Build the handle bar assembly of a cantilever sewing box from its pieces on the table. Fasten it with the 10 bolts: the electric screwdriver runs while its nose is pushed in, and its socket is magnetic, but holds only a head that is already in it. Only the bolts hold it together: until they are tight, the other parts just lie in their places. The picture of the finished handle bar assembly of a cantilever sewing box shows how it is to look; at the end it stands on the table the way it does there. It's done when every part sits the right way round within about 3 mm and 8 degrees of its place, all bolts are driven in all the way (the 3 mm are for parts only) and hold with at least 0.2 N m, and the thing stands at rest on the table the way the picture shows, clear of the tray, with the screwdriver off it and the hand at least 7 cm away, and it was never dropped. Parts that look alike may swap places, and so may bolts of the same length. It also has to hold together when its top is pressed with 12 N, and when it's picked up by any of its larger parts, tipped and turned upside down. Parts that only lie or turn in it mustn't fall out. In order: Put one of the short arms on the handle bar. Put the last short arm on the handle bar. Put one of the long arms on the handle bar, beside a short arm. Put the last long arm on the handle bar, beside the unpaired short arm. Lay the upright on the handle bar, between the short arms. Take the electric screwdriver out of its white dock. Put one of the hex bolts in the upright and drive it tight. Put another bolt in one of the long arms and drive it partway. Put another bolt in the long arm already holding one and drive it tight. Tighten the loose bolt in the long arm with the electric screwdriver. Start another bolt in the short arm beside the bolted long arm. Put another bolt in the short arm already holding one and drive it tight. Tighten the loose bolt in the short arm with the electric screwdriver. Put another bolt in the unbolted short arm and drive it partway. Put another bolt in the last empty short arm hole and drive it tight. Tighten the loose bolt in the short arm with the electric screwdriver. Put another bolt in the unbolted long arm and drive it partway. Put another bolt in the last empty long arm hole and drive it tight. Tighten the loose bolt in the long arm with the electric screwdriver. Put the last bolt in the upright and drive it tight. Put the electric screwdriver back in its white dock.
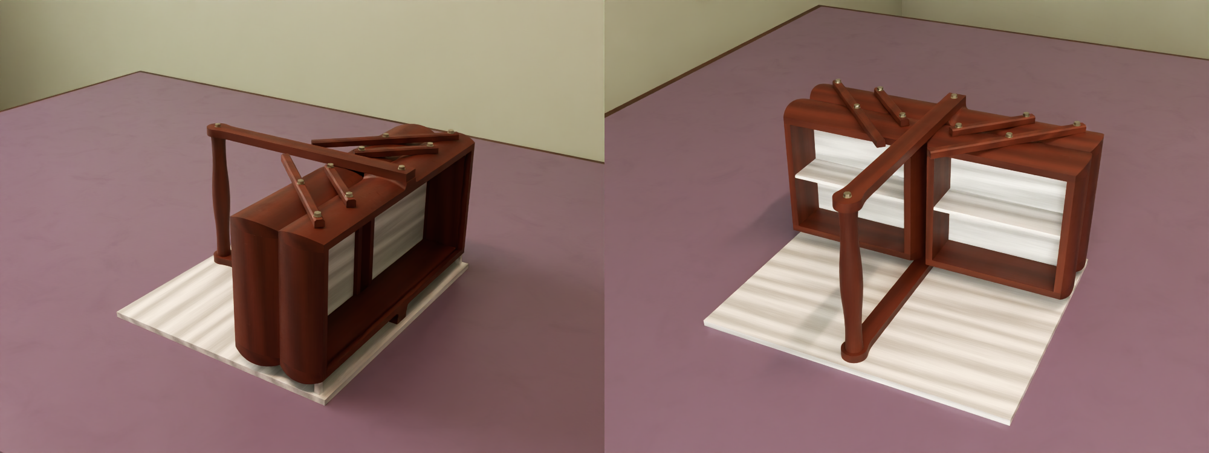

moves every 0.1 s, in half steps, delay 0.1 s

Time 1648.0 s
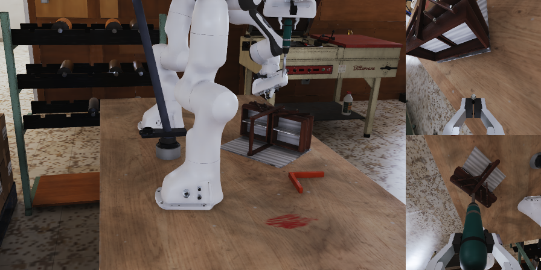C520 R586542679500600500400500504030e519506581 L584630743490569428432548555002e502514759

L506458394464474543500
L507458392464476543500
L508454393464478543500
L508454395464482545500
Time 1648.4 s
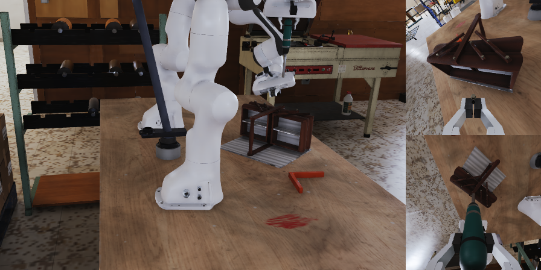C520 R586542679500600500400500504030e519506581 L585620720488546412410533529002e504515757

L508456397465484547500
L506462396468488544500e520514503
L503464398475492535500
L500478401482494524500
